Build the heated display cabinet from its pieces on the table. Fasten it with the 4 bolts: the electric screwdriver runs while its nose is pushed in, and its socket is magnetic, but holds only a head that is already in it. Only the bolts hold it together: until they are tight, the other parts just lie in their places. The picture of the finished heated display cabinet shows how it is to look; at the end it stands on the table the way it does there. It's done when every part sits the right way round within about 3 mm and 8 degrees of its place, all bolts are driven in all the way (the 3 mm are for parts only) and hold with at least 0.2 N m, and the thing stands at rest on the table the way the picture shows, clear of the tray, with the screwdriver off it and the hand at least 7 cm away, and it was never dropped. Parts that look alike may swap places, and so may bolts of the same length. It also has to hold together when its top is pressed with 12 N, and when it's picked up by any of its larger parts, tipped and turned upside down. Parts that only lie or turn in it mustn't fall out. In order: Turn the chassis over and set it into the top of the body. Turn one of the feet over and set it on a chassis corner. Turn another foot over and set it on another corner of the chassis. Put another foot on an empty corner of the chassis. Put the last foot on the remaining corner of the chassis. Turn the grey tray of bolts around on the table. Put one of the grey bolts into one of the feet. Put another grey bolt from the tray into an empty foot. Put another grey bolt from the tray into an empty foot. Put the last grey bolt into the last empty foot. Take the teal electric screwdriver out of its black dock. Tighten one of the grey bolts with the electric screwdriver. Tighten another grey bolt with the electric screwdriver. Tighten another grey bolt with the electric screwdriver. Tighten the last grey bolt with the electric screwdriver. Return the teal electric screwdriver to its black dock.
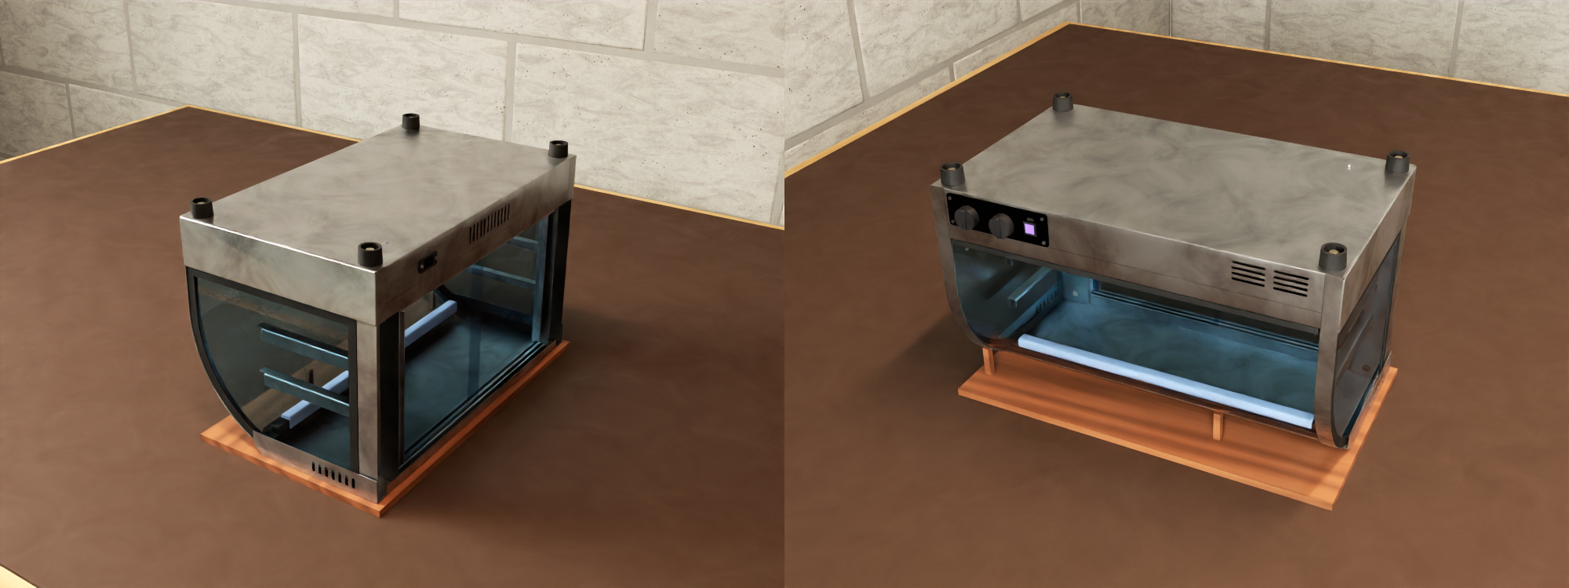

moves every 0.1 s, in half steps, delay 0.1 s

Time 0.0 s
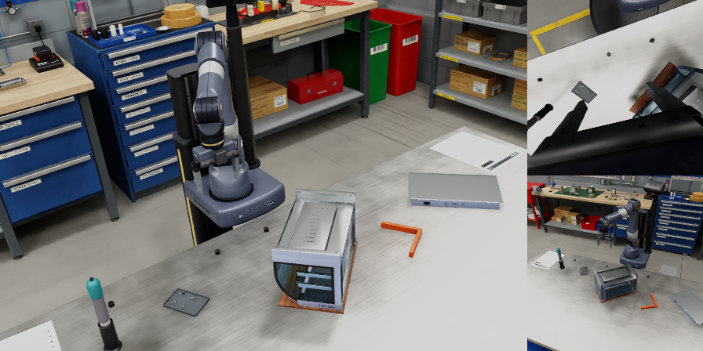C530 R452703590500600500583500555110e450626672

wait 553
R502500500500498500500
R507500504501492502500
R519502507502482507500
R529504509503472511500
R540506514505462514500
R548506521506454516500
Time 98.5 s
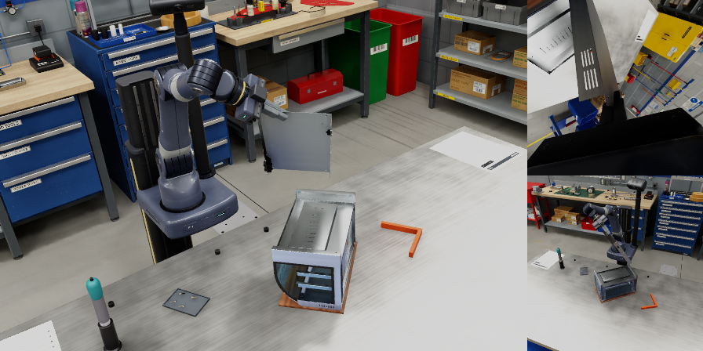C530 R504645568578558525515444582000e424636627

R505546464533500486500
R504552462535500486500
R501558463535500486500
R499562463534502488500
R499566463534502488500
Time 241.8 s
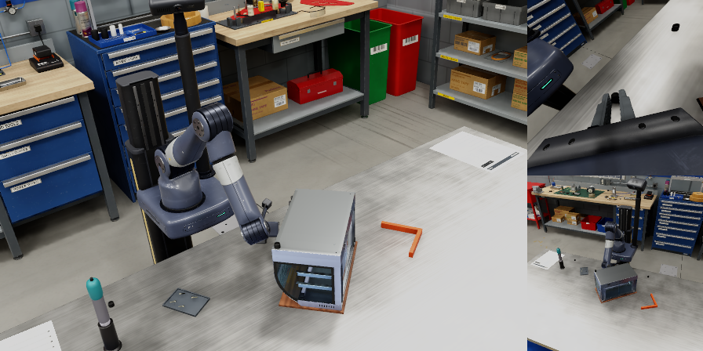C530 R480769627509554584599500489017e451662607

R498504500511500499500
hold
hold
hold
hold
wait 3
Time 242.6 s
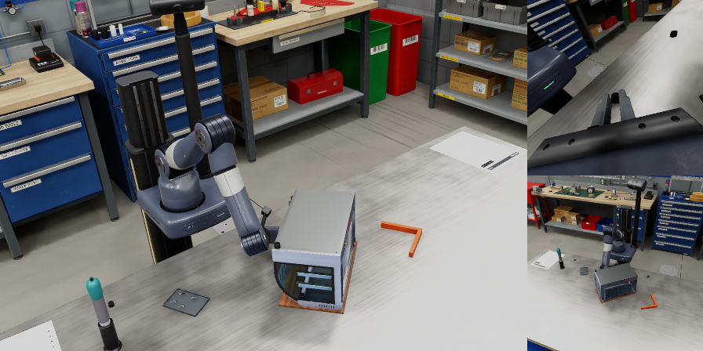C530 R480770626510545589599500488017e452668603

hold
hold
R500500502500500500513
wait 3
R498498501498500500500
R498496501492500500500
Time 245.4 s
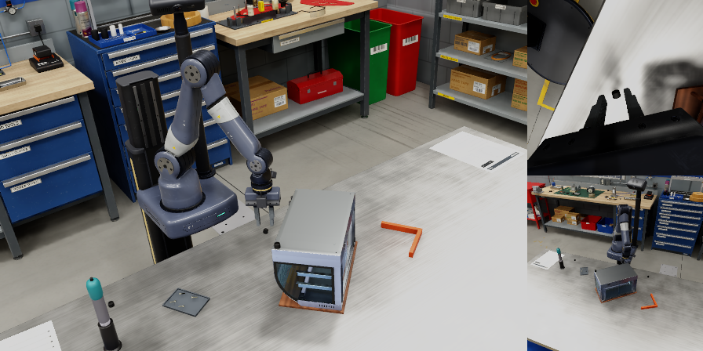C530 R480766627499599490599500489034e442634650

R499498496479500501500
R499498498489500501500
hold
hold
hold
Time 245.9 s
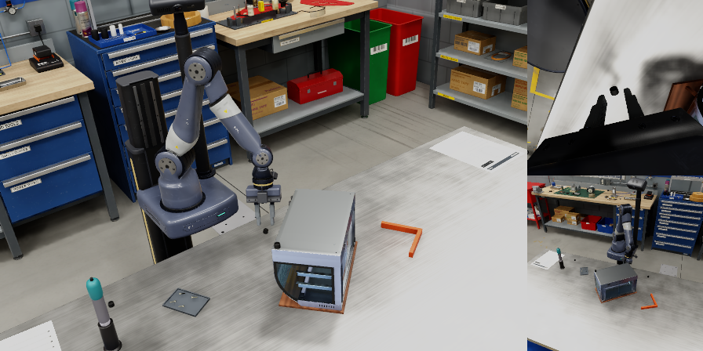C530 R480766626498597474599500489034e443634653

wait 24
R498500500
R498506500500502500500
R498512501500502500497
R498520501
R496524501
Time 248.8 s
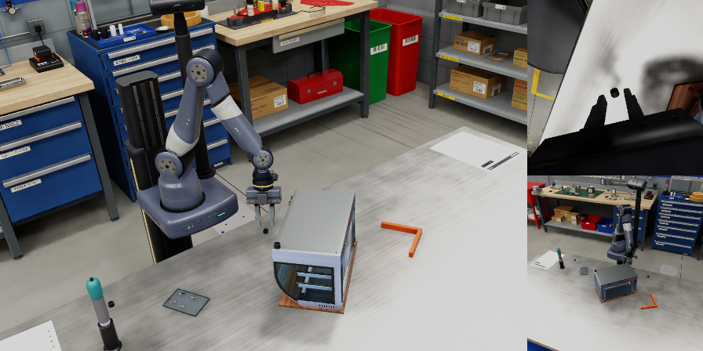C530 R480768627497597474599500488031e445635653

R496522501
R498516501
hold
R500502500
R498500500500502500503
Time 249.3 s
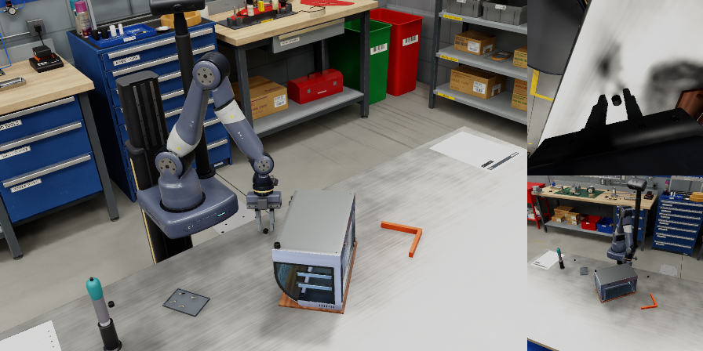C530 R480772627497597474599500488031e449638652

R498500500500502500497
R498498500500500500497
R500498500500500500497
R498500500500500500497
R498500500
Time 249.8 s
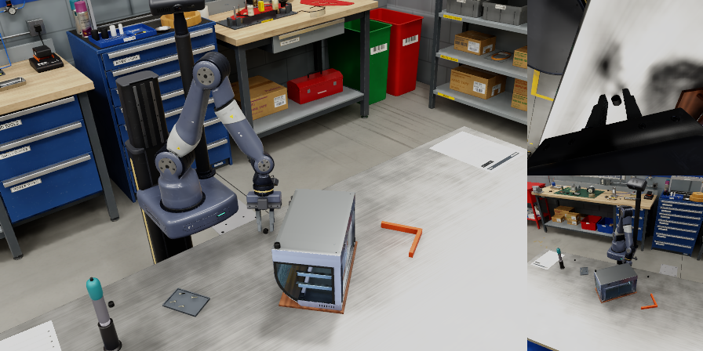C530 R480772627497597474599500488025e449638652

R498498500500500500497
hold
R498500500500500498497
hold
R498500500500500500497
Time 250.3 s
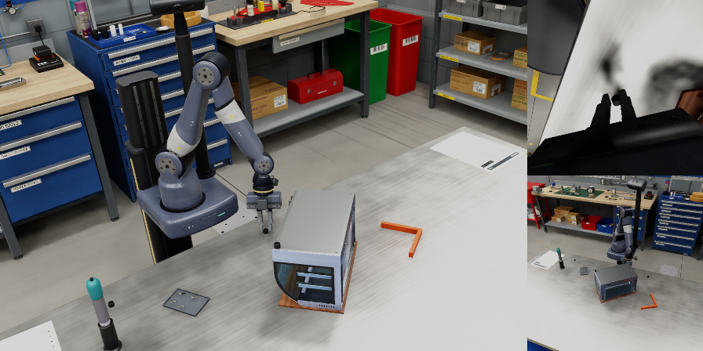C530 R480772627497597474599499488019e449638652

hold
R500498500500500500497
hold
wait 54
R498494500
R498482500
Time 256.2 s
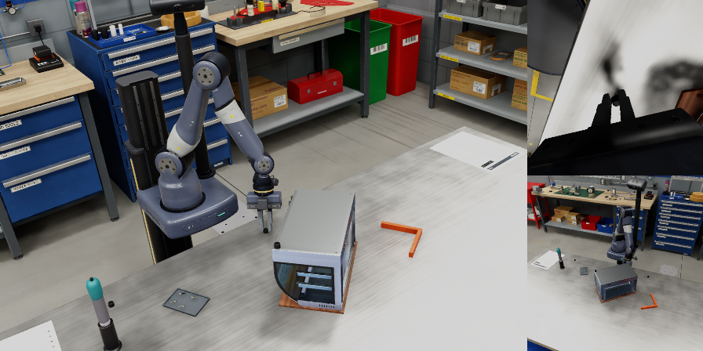C530 R480772627497597474599500488016e449638652

R500468498503502497500
R507456496510506492500
R517442492520512485500
R526430488531518477500
R531422485538522473500
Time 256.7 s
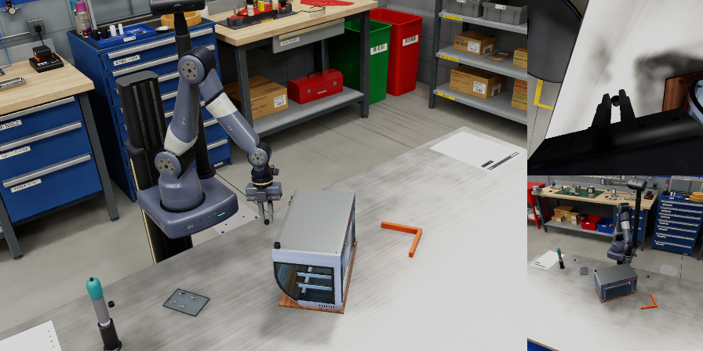C530 R483761626504599485598493481016e439633652

R535414484543524470500
R537410485545526468500
R539408485546526466500
R539406483546526466500
R540406481543526468500
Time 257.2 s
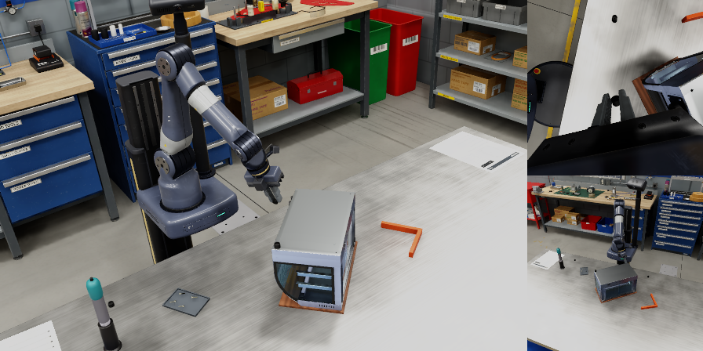C530 R492737621534592519586479453016e424628651

R538414481543524470500
R534424482540522471500
R531442483536520474500
R526462486533520477500
R526478486532518479500
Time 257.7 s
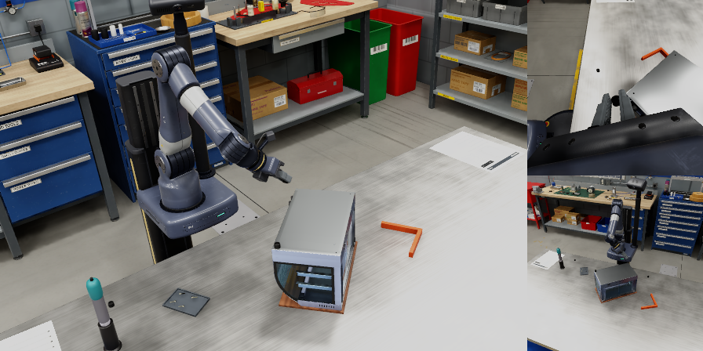C530 R502717616562569538567479429016e421629648

R525486484530518479500
R525492482533518477500
R530494481538520473500
R530496479538522473500
R526498480533520475500
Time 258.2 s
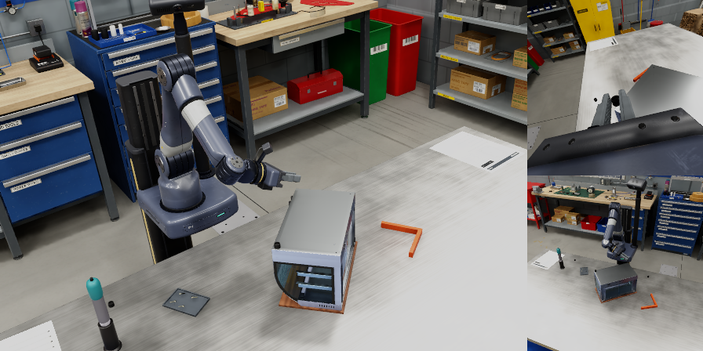C530 R510714611582539543550491414016e426632638

R516502486523516481500
R506510493515510489500
R498516500508504494500
R492520506
R492516506
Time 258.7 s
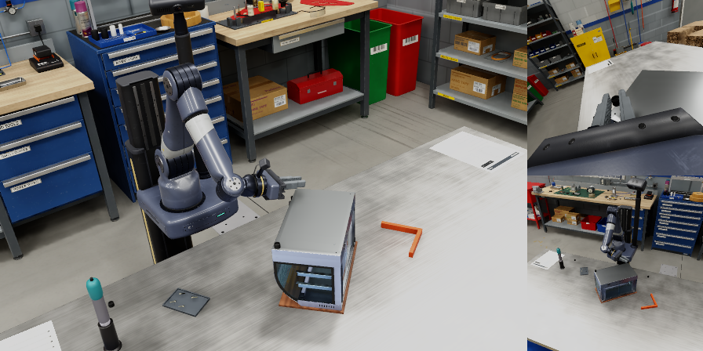C530 R512716609589522539540500408016e430637629

hold
hold
hold
hold
R498500501
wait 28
R497506505
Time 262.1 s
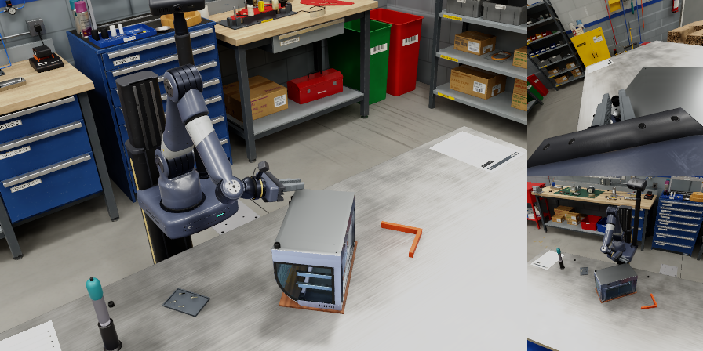C530 R512718609589522539540500408016e431637628

R494514509
R494516509
R495514505
R498508501
hold
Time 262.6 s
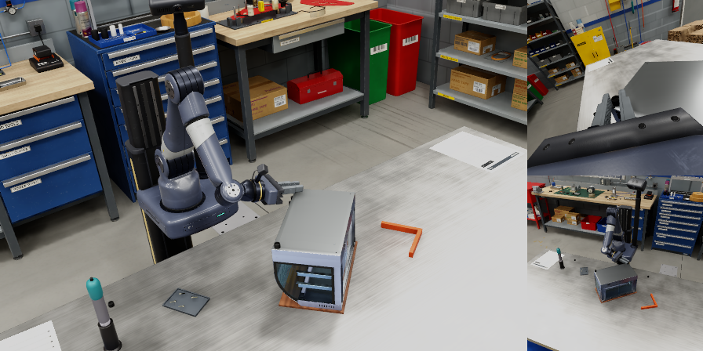C530 R511721611589522539540500408016e432638627

hold
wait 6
R500500500500500500512
hold
hold
hold
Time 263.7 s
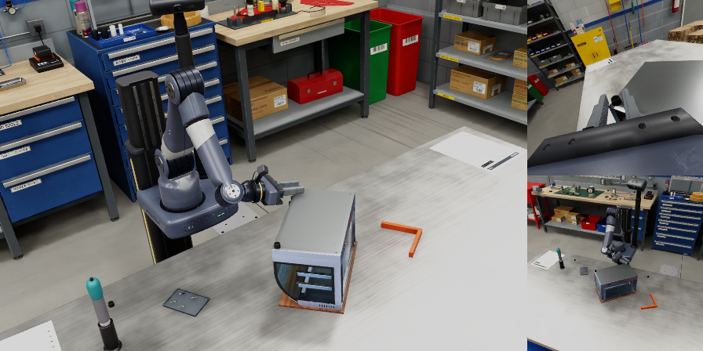C530 R511722611589521539540500408028e432639626

hold
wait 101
R498496501
R498486501
R499476506496498501500
R503468513490490499500
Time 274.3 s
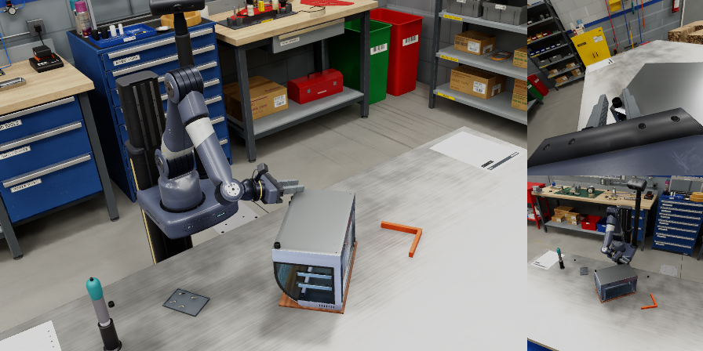C530 R511720611589522539540500409028e432638627

R505470522484482500500
R508480527479476501500
R509490531477472500504
R508500533475470500500
R509506535471468499500
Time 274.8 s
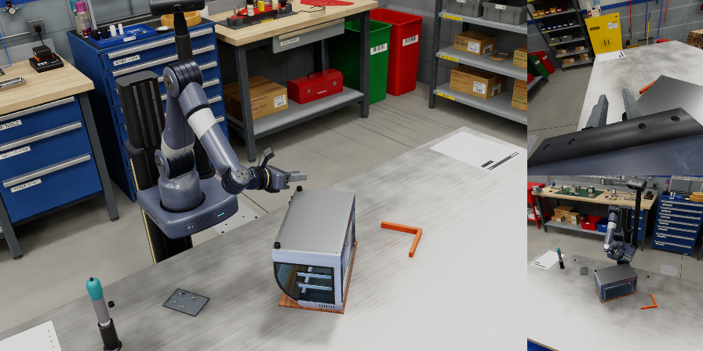C530 R513715618580530552558485420032e430635633

R510510542467462500500
R513512547463458501500
R513514545461456500500
R514514543463458501500
R512514542463458501500
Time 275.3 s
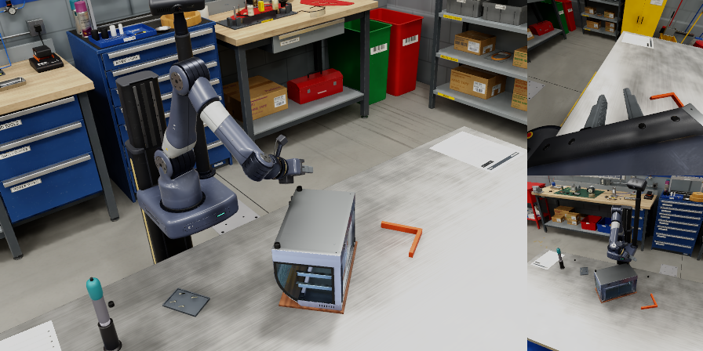C530 R517718629558550564582464455032e435635636

R510512540465460501500
R508510533469464500500
R507514529473470499500
R508524527473470499500
R509536529471468501504
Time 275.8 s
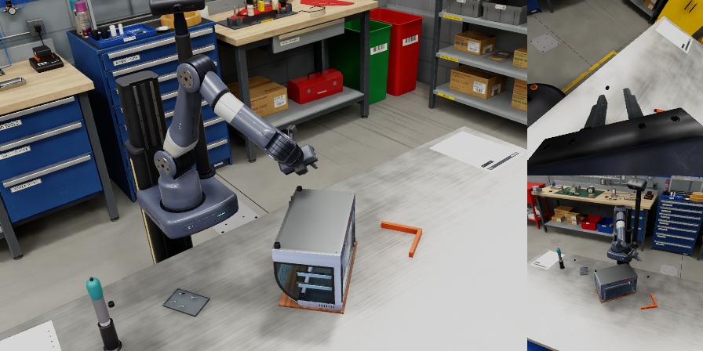C530 R520722638536570562590457496032e440636641

R510548532467464500500
R512556534465460501500
R514562535463458501497
R514564535463458501500
R513562536463458501500
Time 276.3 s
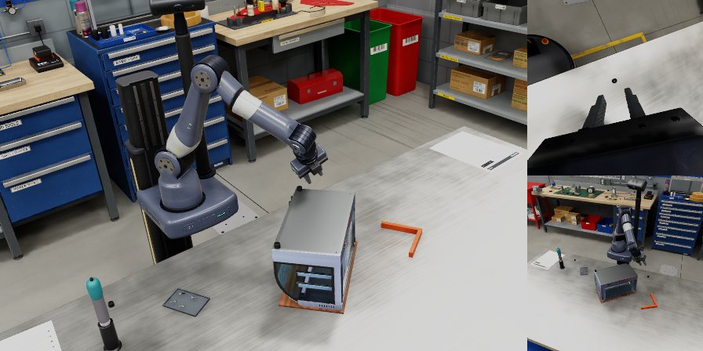C530 R524737647515588545584465542033e449639646

R513560536461458498500
R514560535461458498500
R515558531463458501500
R515552529465460499500
R514548524471468499500
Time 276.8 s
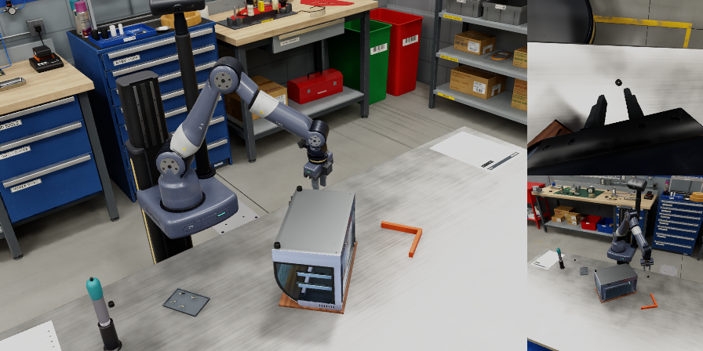C530 R529755657501599512556490582033e462645658

R510546517480476499500
R506544510485484500500
R501534504492492500500
R500522502
R498510501
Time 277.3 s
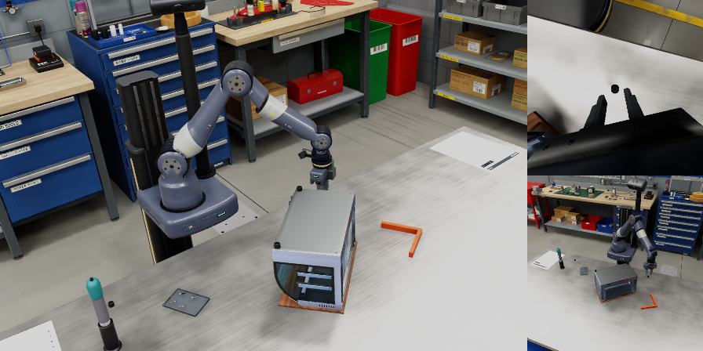C530 R531765659500600500544500590033e468650662

hold
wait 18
R498500500
R498506500
R496514499500500500503
R496520499
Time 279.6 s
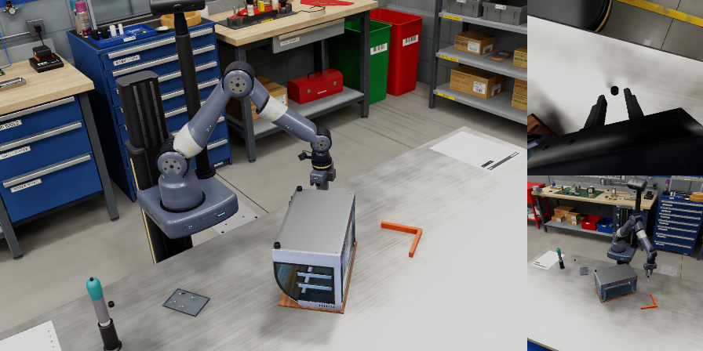C530 R531767660500600500544500590033e469650662

R498524500500500500497
R498520500
R498512501
R498504501500500500497
hold
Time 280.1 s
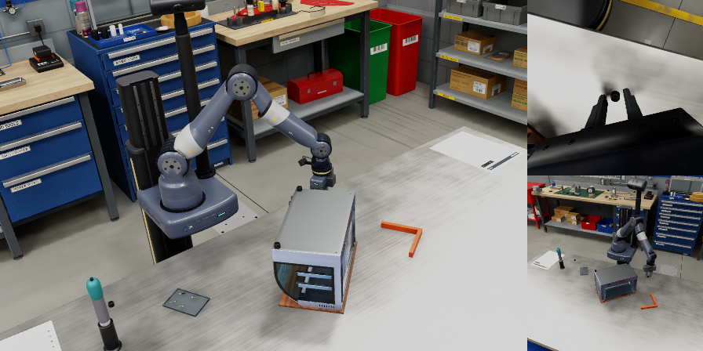C530 R531772660500600500544500590031e471653662

hold
R498498500500500498497
hold
R498498500500500500497
hold
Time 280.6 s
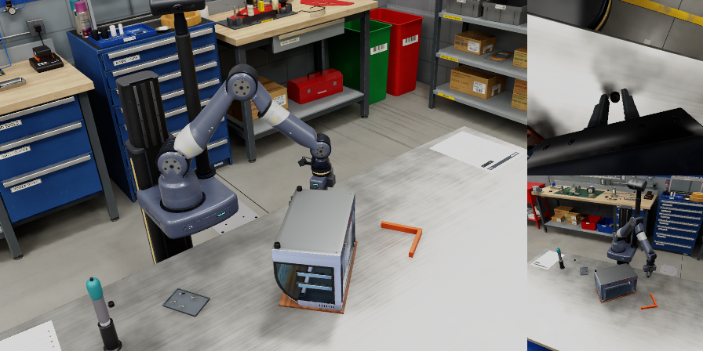C530 R531772660500600500544500590025e471653662

R500500500500500500497
hold
R498498500500500500497
R498498500
R498498500500500500497
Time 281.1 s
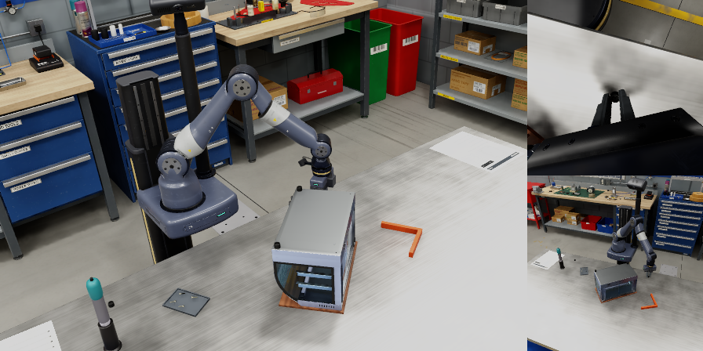C530 R531773660500600500544500590016e471653662

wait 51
R498492500
R498484500
R498476500
R498476500
R498482500
